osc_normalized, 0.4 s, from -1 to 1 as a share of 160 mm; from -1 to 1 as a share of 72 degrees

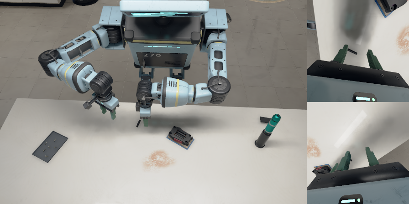R 457 -231 150, 0 0 -100, -53 -85 0, 46. L 419 -63 71, -1 0 -100, 100 3 -1, 58. Base. Camera 1127 16 1073, -63 -4 -78, -6 100 0

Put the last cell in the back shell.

[0.000, 0.000, 0.000, 0.000, 0.000, 0.000, 0.17, -0.081, -0.231, -0.122, -0.003, -0.004, -0.197, -0.06, 0.000, 0.000, 0.000]
